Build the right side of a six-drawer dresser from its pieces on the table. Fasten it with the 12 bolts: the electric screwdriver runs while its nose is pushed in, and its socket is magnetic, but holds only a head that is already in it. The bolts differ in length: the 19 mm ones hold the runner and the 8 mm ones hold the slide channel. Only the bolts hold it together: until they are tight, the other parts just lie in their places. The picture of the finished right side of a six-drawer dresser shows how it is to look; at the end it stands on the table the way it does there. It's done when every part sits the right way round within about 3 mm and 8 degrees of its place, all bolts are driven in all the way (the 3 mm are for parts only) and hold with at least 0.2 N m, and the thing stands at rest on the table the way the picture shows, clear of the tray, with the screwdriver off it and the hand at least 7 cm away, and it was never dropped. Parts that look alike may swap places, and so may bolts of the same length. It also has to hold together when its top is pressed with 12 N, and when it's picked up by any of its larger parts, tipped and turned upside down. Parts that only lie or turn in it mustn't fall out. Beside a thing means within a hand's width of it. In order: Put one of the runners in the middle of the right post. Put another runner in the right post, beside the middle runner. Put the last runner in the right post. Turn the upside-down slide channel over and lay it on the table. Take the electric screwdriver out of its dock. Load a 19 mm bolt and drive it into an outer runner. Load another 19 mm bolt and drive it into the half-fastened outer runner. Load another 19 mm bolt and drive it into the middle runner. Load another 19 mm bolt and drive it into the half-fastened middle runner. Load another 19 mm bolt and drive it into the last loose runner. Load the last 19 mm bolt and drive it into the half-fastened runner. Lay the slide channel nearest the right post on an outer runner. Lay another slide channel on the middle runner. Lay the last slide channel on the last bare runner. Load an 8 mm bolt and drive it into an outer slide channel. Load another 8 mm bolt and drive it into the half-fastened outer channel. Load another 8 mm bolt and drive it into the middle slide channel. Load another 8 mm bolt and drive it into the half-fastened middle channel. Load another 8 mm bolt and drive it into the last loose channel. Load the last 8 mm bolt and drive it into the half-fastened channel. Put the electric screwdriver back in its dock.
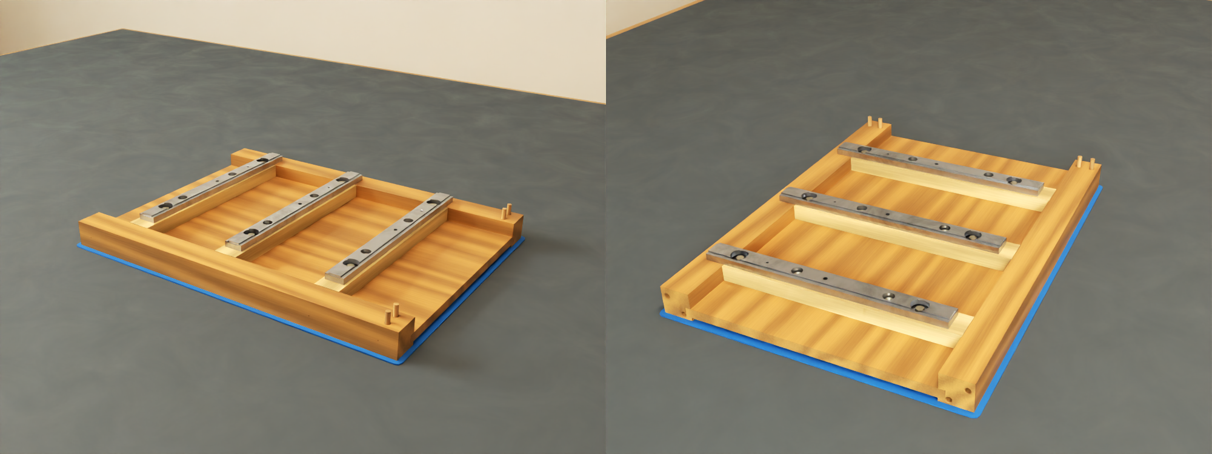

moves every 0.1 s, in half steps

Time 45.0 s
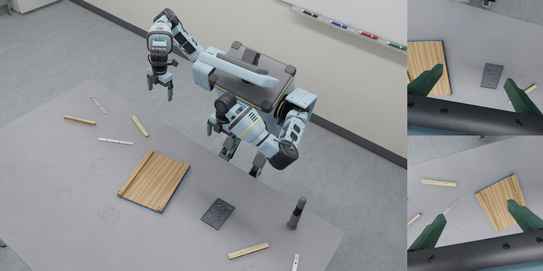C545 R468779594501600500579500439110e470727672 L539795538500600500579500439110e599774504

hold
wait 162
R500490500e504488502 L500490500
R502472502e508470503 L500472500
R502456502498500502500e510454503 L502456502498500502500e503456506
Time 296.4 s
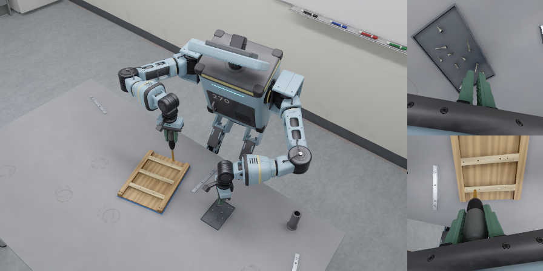C545 R485815556506600497405506529031e431775614 L544857503500600500479500598008e620789512

R499508508509550511500
R500504504505530507500
R500502502502514502500
hold
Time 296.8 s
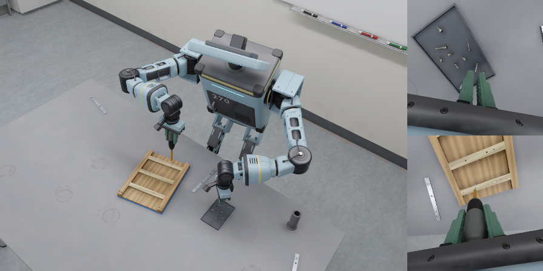C545 R485817557501600500412501548031e432774612 L544857503500600500480500598008e620789512

hold
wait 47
R500504502
R500514504
R500518504502500500500
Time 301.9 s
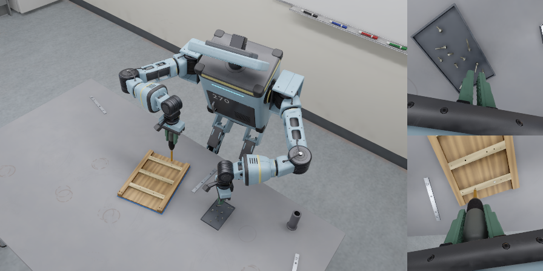C545 R485818557501600500412501548031e432775612 L544857503500600500480500598008e620789512

R500514502
R500508500
R500504498
R500502500
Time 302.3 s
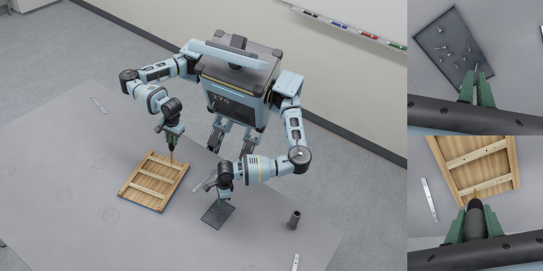C545 R484821557501600501412500548031e432776612 L544857503500600500480500598008e620789512

hold
R500500500
hold
R502502500
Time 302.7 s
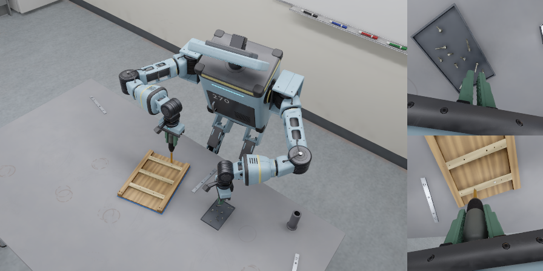C545 R484821557501600501412500548031e432777613 L544857503500600500480500598008e620789512

hold
R500502500
R500504500
hold
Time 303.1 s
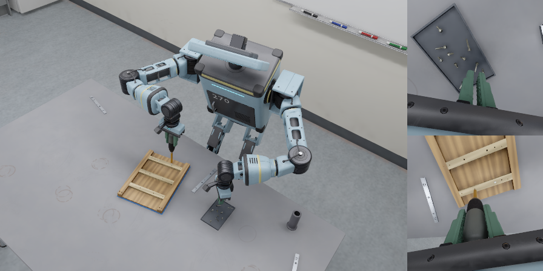C545 R485821557500600501412500548031e432777612 L544857503500600500480500598008e620789512

hold
hold
hold
hold
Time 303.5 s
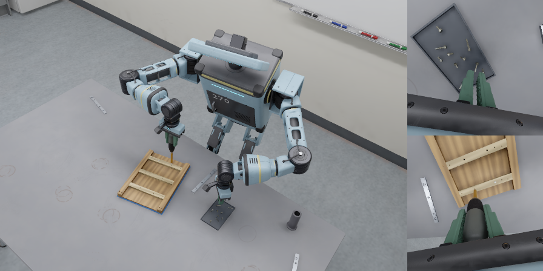C545 R485821557500600501412500548031e432777612 L544857503500600500480500598008e620789512

hold
hold
hold
hold
